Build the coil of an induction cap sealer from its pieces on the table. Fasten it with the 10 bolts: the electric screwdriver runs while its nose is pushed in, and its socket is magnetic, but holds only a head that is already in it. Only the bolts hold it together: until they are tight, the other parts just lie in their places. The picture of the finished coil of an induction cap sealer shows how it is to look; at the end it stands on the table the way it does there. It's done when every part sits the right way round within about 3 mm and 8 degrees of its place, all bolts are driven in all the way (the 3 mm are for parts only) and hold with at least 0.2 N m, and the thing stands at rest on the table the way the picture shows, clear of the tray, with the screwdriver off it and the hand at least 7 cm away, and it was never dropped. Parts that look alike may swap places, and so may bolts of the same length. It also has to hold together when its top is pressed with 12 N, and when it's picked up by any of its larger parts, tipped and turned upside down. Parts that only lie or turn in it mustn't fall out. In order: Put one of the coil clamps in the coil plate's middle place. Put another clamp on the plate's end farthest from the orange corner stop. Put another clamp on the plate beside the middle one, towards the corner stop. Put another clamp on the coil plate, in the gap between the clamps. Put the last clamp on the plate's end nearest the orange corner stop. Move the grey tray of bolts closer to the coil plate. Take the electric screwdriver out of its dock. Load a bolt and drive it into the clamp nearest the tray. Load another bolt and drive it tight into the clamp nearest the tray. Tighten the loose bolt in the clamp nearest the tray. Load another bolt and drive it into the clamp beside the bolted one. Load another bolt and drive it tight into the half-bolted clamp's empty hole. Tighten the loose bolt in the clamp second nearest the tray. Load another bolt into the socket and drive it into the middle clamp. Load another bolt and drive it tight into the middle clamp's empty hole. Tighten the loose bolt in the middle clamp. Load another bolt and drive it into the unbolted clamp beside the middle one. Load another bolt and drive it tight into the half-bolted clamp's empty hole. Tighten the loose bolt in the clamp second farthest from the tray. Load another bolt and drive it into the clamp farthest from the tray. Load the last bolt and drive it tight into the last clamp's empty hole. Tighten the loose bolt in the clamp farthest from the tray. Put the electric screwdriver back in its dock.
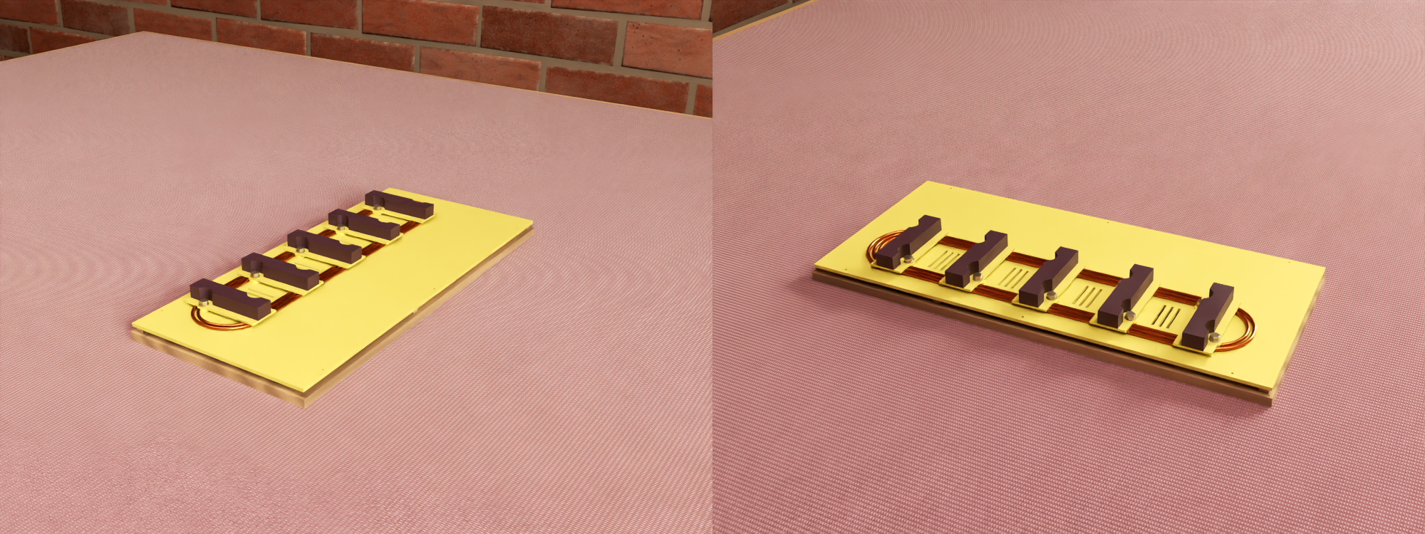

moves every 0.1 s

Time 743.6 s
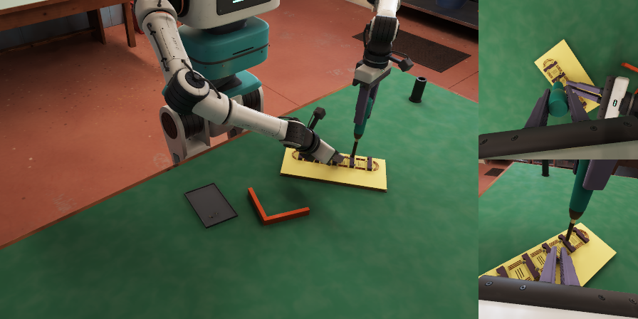C540 R584708504563564544557500418009e476629464 L595674504499600499436499424035e613607579

L504500487
L503500490
L502501494
L501500497
L500500499
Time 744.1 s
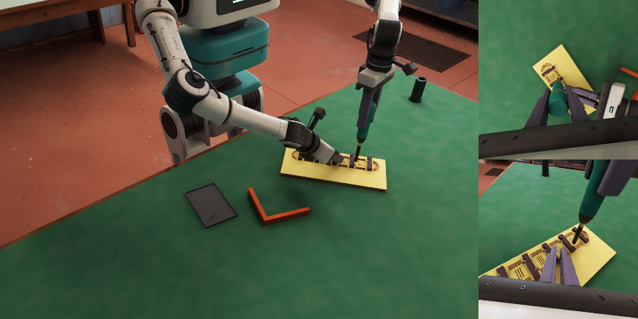C540 R584708504563564544557500418009e476629464 L596675501499600499436499424035e612607575

hold
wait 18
L500500500
L501502500
L501504500
L501505500
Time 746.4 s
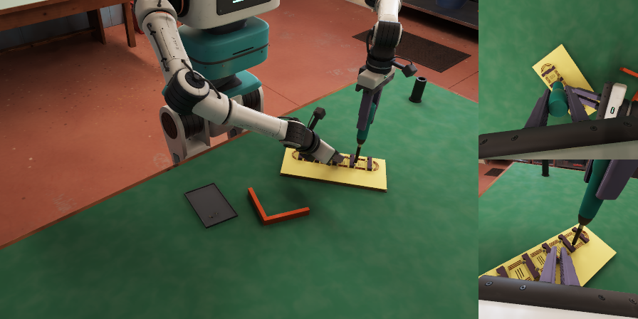C540 R584708504563564544557500418009e476629464 L596676501499600499436499424035e612607575

L500504499
L500503499
L500502500
L500502500
hold
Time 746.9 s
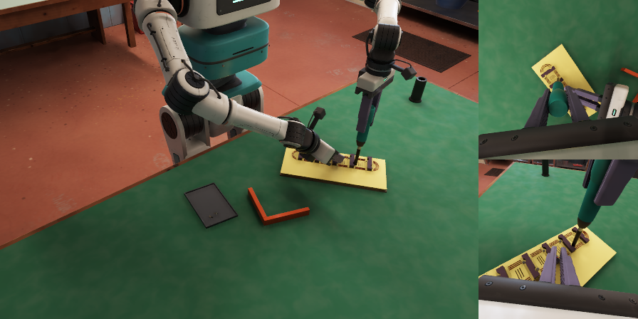C540 R584708504563564544557500418009e476629464 L596678501499600499436499424035e611608575

L500501500
hold
L500502500
hold
hold
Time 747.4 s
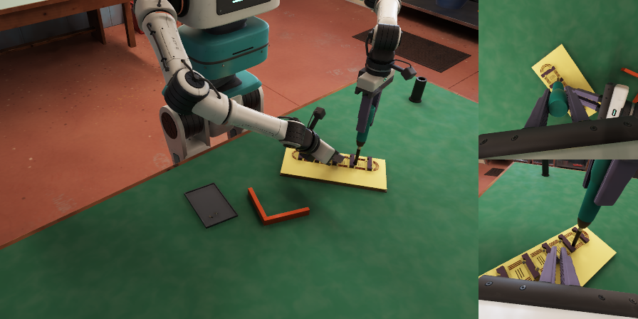C540 R584708504563564544557500418009e476629464 L596678501499600499436499424035e611608575

hold
hold
hold
hold
L499502500
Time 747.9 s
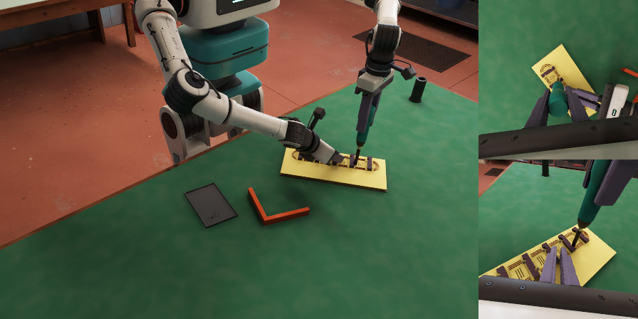C540 R584708504563564544557500418009e476629464 L596678501499600499436499424035e611608575

L499502501
hold
L499502501
hold
L499501501
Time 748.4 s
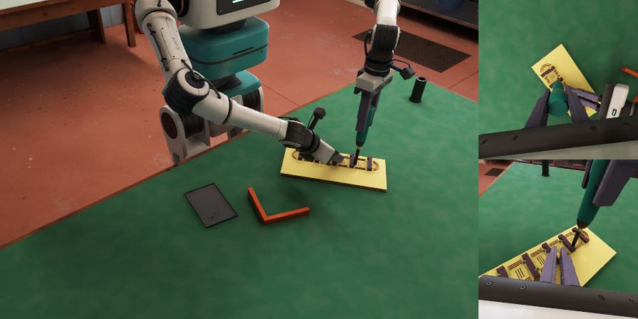C540 R584708504563564544557500418009e476629464 L595678501500600499436499424035e611608575

L500501500
hold
L501502499
L501503499
L501504500
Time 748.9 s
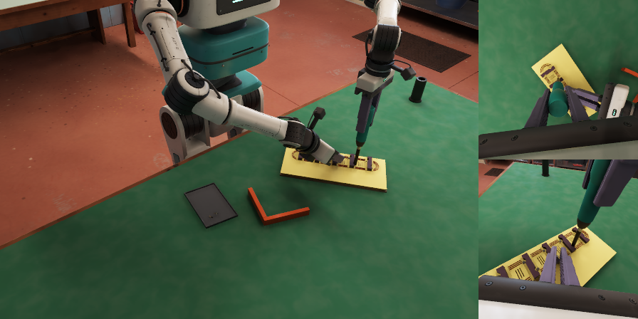C540 R584708504563564544557500418009e476629464 L596678501499600499436499424035e611608575

L501505500
L501505500
L500506500
hold
hold
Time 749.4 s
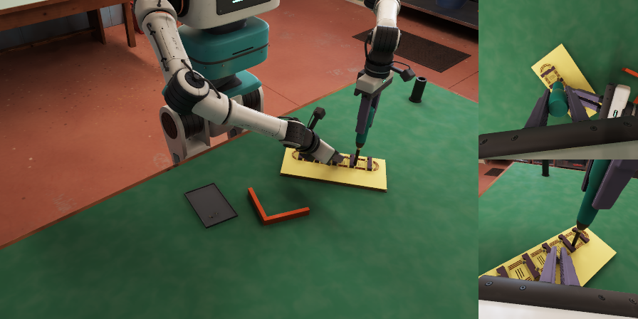C540 R584708504563564544557500418009e476629464 L596679501499600499436499423035e611609575

hold
L501504500
hold
L500504500
hold
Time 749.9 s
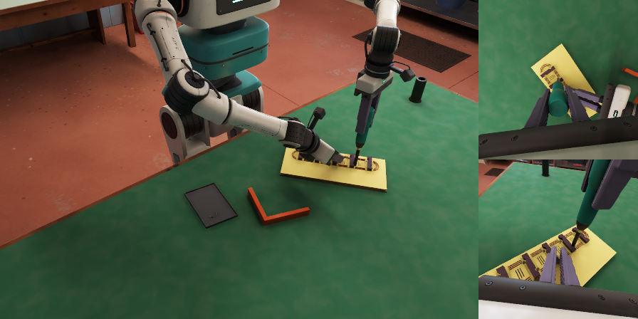C540 R584708504563564544557500418009e476629464 L596679501499600499436499423035e611609575

L501505500
hold
L501505500
hold
hold
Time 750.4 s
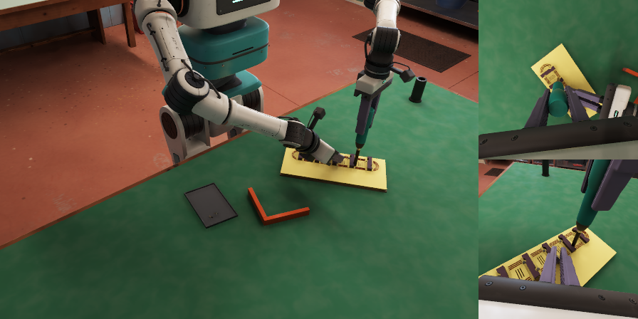C540 R584708504563564544557500418009e476629464 L596680501499600499436499424035e611609575

hold
hold
L500505500
hold
hold
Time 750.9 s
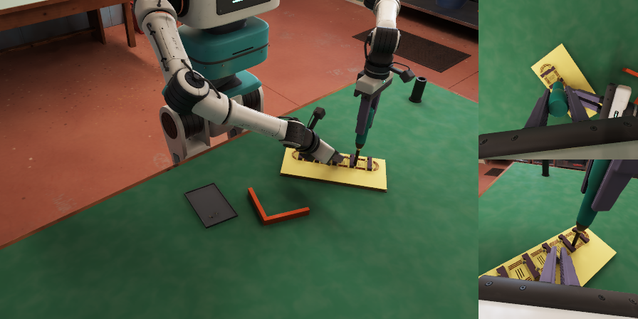C540 R584708504563564544557500418009e476629464 L596680501499600499436499424035e611609575

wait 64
L501503500
L501501500
L500499500
L501498500
L501496500
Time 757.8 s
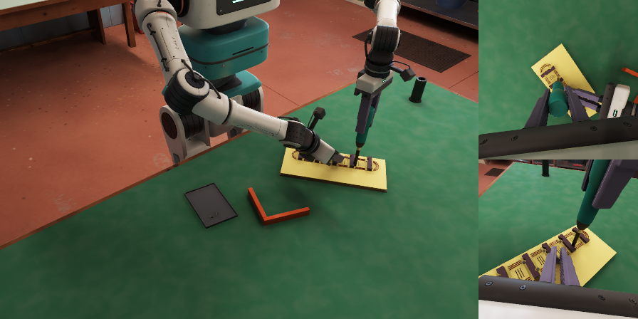C540 R584708504563564544557500418009e476629464 L596679501499600499436498424035e611609575

L501493500
L501488500
R498501499 L501484500
R497498499499500502500e504490497 L500482500e501488499
R494493496496499505500 L500480500
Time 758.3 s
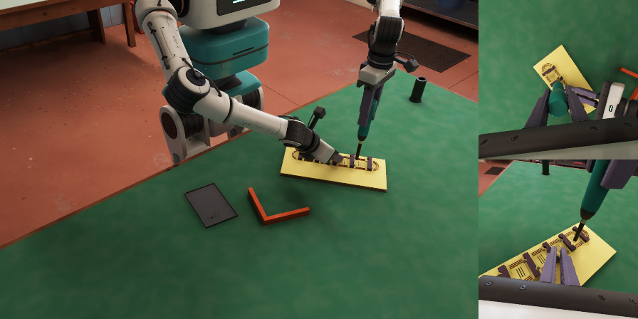C540 R583707504561566543557500418009e477628463 L596672501499600499436499424035e612605575

R491487494494500509500 L500481500
R483485489491502514500 L500485500
R475486483489505518507 L500491500
R470489478489512519500e533415519 L500496500
R466494477491518518500
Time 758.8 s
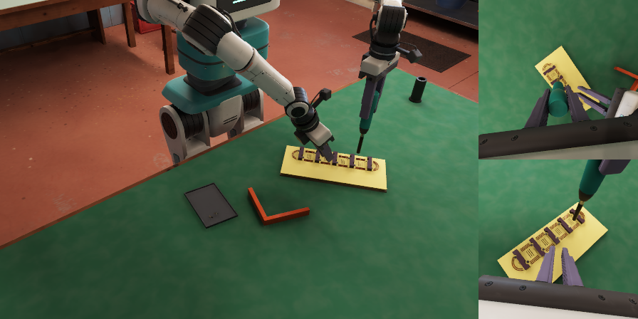C540 R571700495544587523546500411016e489592464 L596667501499600499436499424035e612602575

R471498479494519512500e519451524
R478501486497517507500e502481508 L499499500
R482502490499515505500e495494499
R485501491499514504500e494496496
R483501491500516504500e490500492
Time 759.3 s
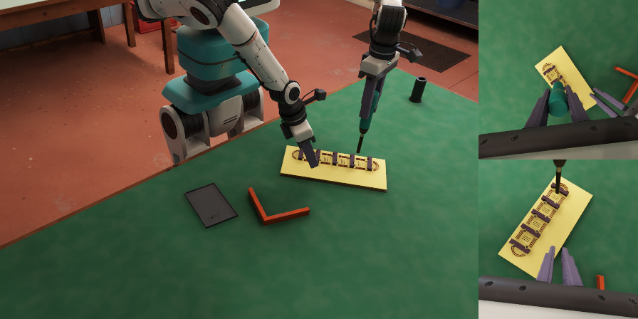C540 R560700488538592506517499402016e492578470 L596666501499600499436498424035e612602575

R475503486500525505500e477511482
R467504480500532506500e466521475
R463503478501535507500e462526475
R462503478502535507500e462528479 L498499499
R461503480503535507500e463529483 L492500497499500503500
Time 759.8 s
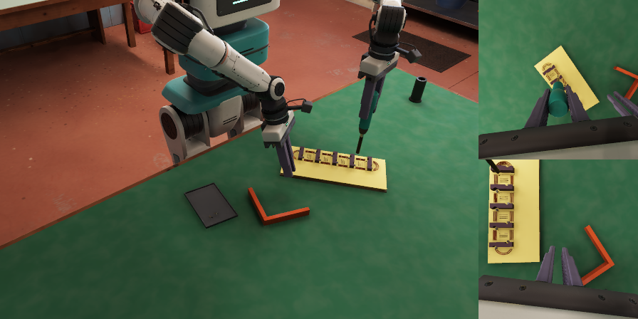C540 R541702477524596489458500409016e474589458 L595667500498600499436498424035e612602575

R460504481503535507500e463530486 L484501494498500506500
R460504482504535506500 L472502491497500510500
R460505482505535505500 L461502488495500514500
R462504483505535505500 L454502486494500517500
R463503484506535504500 L450501485493500519500
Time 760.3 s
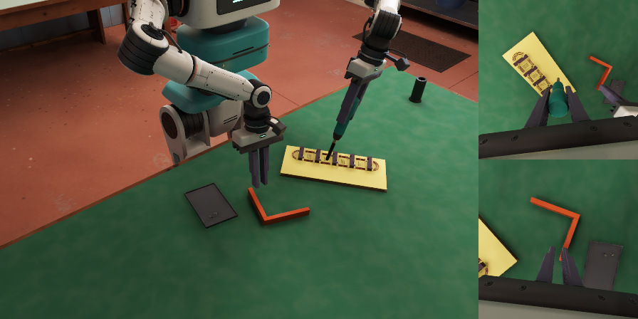C540 R520704467506599488410500455016e457598453 L576668494474596490439476425035e611607574

R463502484507535503500 L448501484493500519500
R463503483507534502500 L448501484493500519500
R463505483506532501500 L448501485494500519500
R464507484505528500500 L450501487494500519500
R469509486504521500500 L456501488494500517500
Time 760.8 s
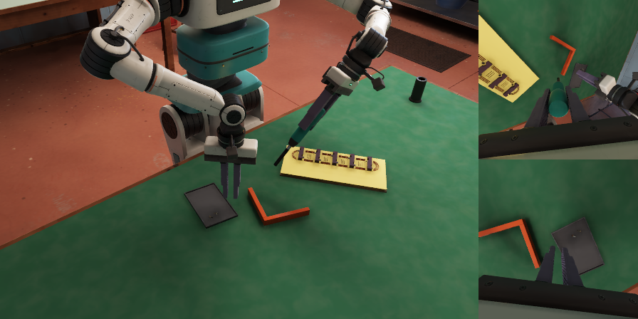C540 R500706458500600498401500513016e437601453 L548669486443579479453447429035e607620572

R475510489503514500500 L464500490495500514500
R483510492502507500500 L476499492496500510500
R489508494 L486499495498500506500
R494504497500501501500 L494499498
hold
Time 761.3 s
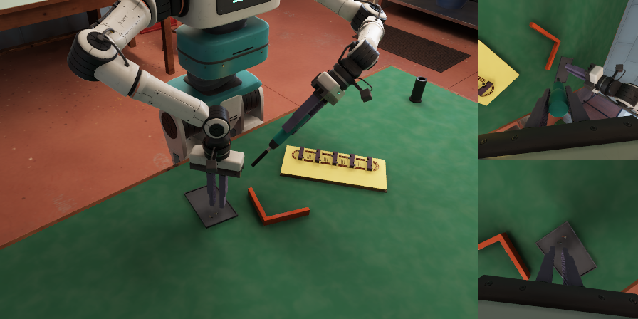C540 R493710454499600501403499524016e430603455 L539669482433570476460439432035e604627571

L500499500499500500500
hold
hold
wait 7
L500499501500500501500
hold
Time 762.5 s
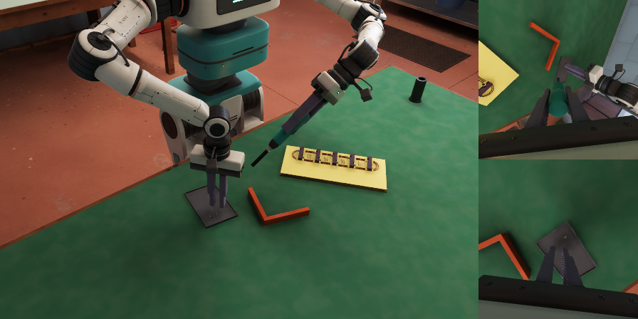C540 R493710454499600501403499523016e430603455 L538669483433570475460438432035e604627571

hold
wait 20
R500501500
R500502499
R499503498
R499505497
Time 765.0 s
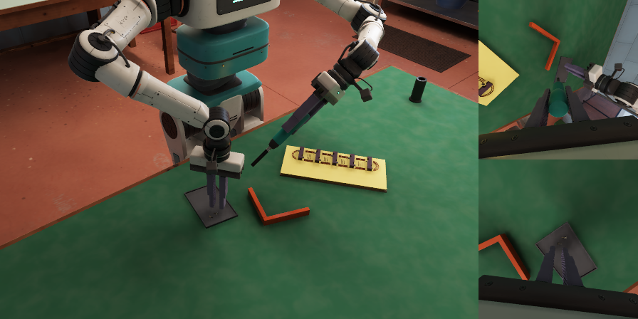C540 R493711454499600501403499523016e430603455 L538669483433570475460438432035e604627571

R500506496
R500507497e504500499
R500507499
R500506499
R500504500
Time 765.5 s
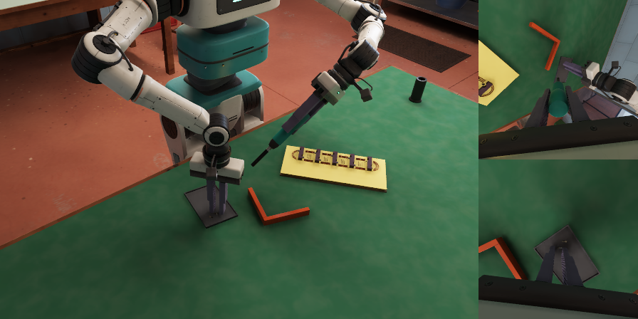C540 R493715452499600501403499524016e432604455 L539669483433570475460438432035e604627572

R500503500
Re497504501
hold
hold
hold
R500500500500500500497
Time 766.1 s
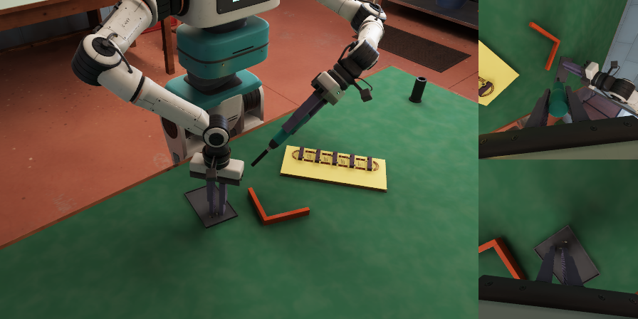C540 R493715452499600501403499523016e431606455 L538669483433570475460438432035e604627572

hold
hold
R500500500500500500497
hold
R500499500500500500497
hold
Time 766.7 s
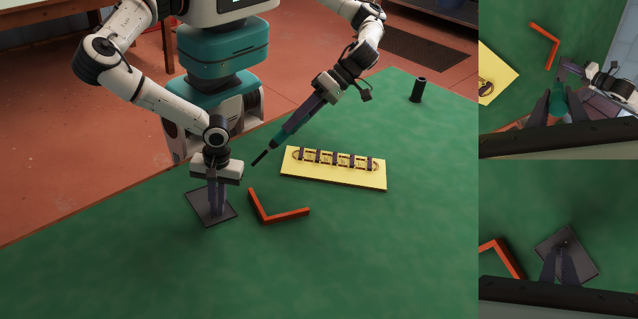C540 R492715452499600501403499523011e431606455 L538669483433570475460438432035e604627572

R500500500
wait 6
R500499500
R500497500
R500496501
R500496502
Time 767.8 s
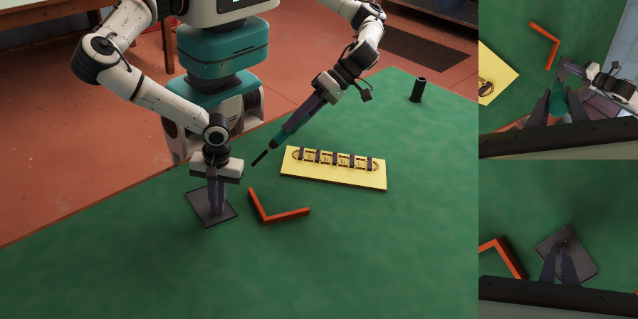C540 R492714453499600501403499523011e431605455 L538669483433570475460438432035e604627572

R500498503
R500500504
R500502504
R500503503
R500504502
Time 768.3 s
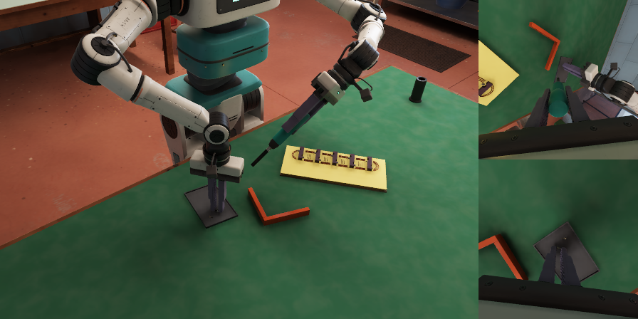C540 R493715454499600501403499523011e431605455 L538669483433570475460438432035e604627572

R500503501
R500502500
hold
hold
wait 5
R500500500500499500508
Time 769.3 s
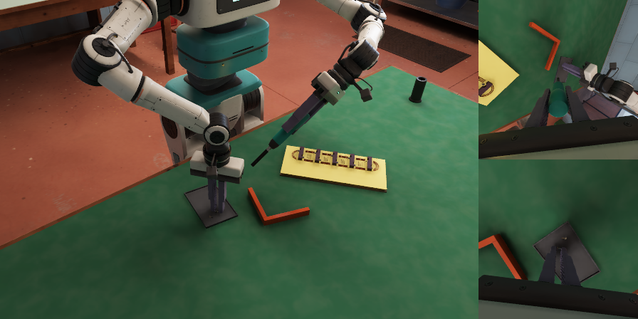C540 R493716455499600501403499523011e431606455 L538669483433570475460438432035e604627572

hold
hold
hold
hold
R500498500
R500496500500499500500
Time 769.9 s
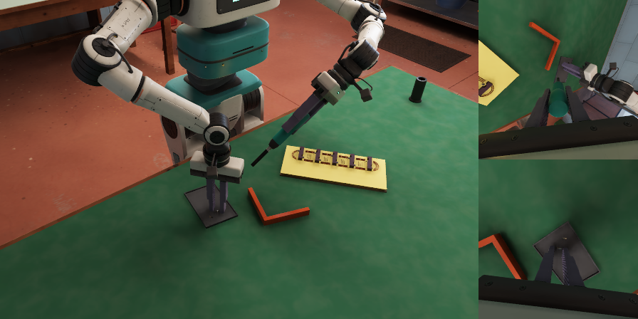C540 R493715455499600501403499523019e431606455 L538669483433570475460438432035e604627572

R499495500500495499500
R499494500500490500497
R499494499500483500500
R498495499500476500500
R497497499500471500500
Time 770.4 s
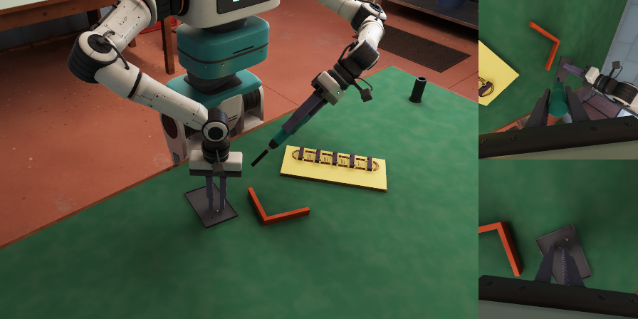C540 R492712454499600501400499497017e429604455 L539669483433570475460438432035e604627572

R497498499500468500497e499494500
R497498499500466500497
R497499499500466500497
R497499500500466500497e494504502
R497499499500466500500
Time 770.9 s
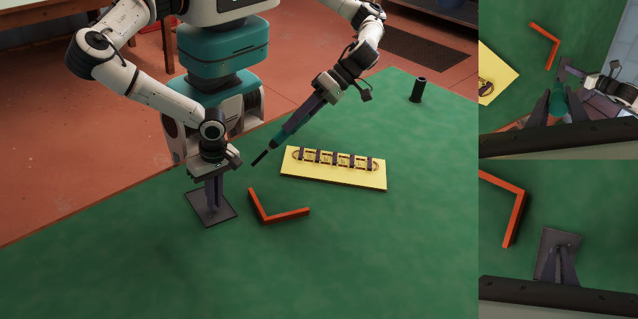C540 R491711454499600501421500438009e428603456 L539669483433570475460438432035e604627572

R496499499500466500500
R497498498500467500500
R498498499500471500500
R498499500500476500500
R499499500500483500500
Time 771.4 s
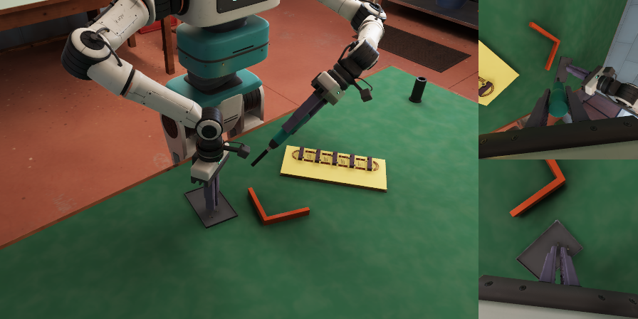C540 R489711453499600500467500406009e426603456 L538669483433570475460438432035e604627572

R499499500500489500500
R499500500500495500500
hold
R500500500500500500500
R500500500
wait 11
R500501500
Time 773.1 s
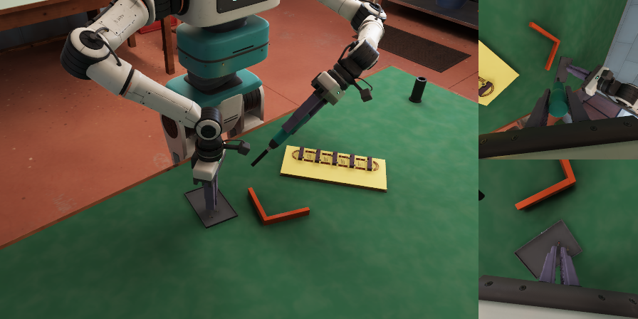C540 R489711453499600500477500403009e426603456 L538669483433570475460438432035e604627572

R501503500
R501505500
R501506500
R500507500
R500507500
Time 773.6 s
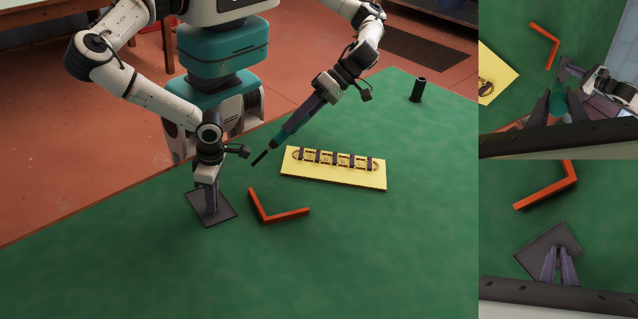C540 R490714453499600500477500403009e427604456 L538669483433570475460438432035e604627572

R500506500
R500505501
R500504501
R500503500
hold
hold
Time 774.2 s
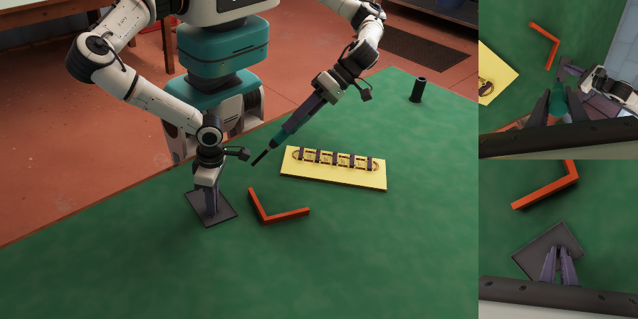C540 R490716454499600500477500403009e428605456 L538669483433570475460438432035e604627572

R500501500500500500497
hold
hold
R500501500500500500497
hold
hold
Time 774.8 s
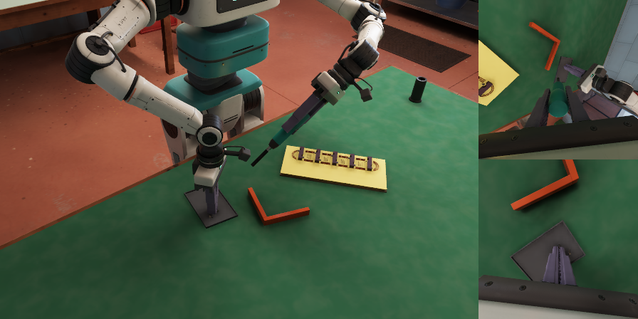C540 R490716454499600500477500403001e428605456 L538669483433570475460438432035e604627572

R500501499500500500505
hold
hold
hold
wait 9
R500499500 L498499498
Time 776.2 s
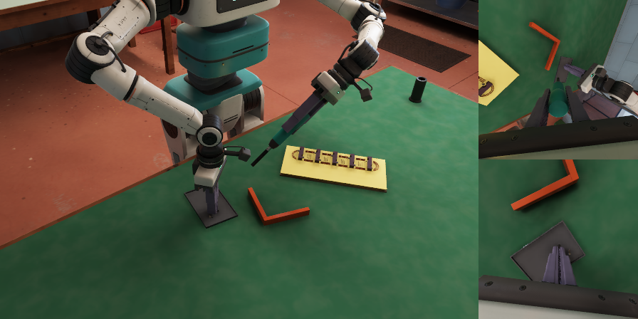C540 R490716454499600500477500403002e428605456 L538669483433570475460438432035e604627572

R500496500 L494500497
R502489503499496497500 L488500496
R504484506499491492500 L483499495
R507481513499484484500 L481499494
R510479520499477477500 L482499494
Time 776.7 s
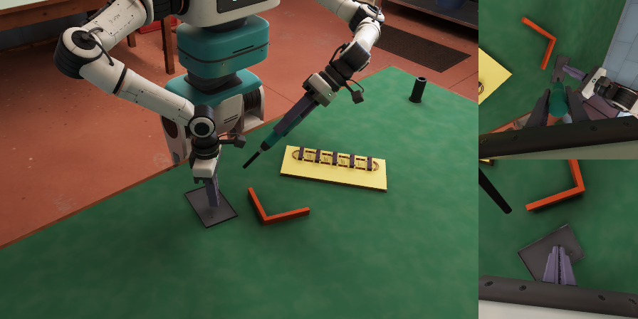C540 R492710457512599500491501400002e419603459 L532669480433570476460438432035e602627568

R512480524500474475500 L486499496
R511483525503475476500 L491499497
R509487521504479480500 L496500498
R506490514503485486500
R504494508502491492500
